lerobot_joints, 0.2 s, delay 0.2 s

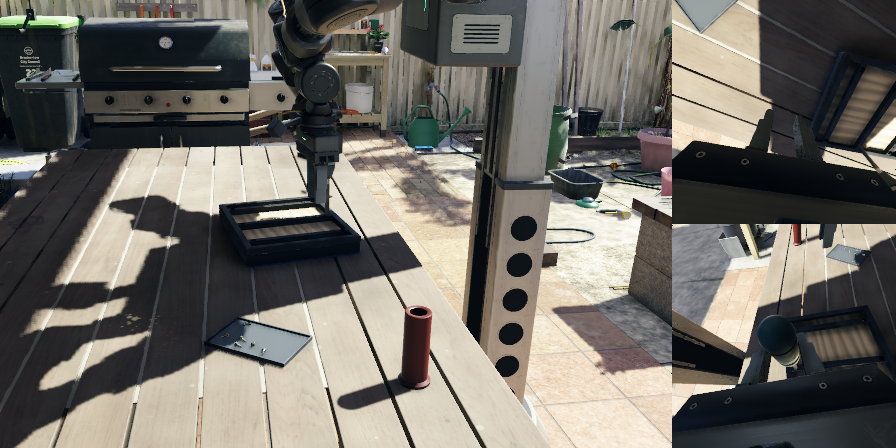R joints 72 31 -112 118 -23 -2 -126, 322 -1 201, -24 74 -62, 95 32 1, 36. L joints 85 44 -113 128 -70 -19 7, 368 281 181, 0 0 -100, 25 -97 0, 28. Torso joints 861. Base. Camera 453 1439 543, -10 -93 -34, -99 10 2
{"right_j1.pos": 71.6, "right_j2.pos": 30.8, "right_j3.pos": -112.2, "right_j4.pos": 118.3, "right_j5.pos": -22.6, "right_j6.pos": -1.9, "right_j7.pos": -126.5, "right_grip.pos": 33, "left_j1.pos": 84.6, "left_j2.pos": 43.6, "left_j3.pos": -113.4, "left_j4.pos": 128.3, "left_j5.pos": -70.4, "left_j6.pos": -19.4, "left_j7.pos": 6.7, "left_grip.pos": 26, "t1.pos": 860.9, "forward.pos": 0.0, "left.pos": 0.0, "turn_left.pos": 0.0}

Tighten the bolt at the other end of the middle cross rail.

{"right_j1.pos": 70.8, "right_j2.pos": 30.8, "right_j3.pos": -112.4, "right_j4.pos": 117.5, "right_j5.pos": -22.2, "right_j6.pos": -1.8, "right_j7.pos": -127.2, "right_grip.pos": 0, "left_j1.pos": 84.6, "left_j2.pos": 43.6, "left_j3.pos": -113.4, "left_j4.pos": 128.3, "left_j5.pos": -70.4, "left_j6.pos": -19.4, "left_j7.pos": 6.7, "left_grip.pos": 26, "t1.pos": 860.9, "forward.pos": 0.0, "left.pos": 0.0, "turn_left.pos": 0.0}
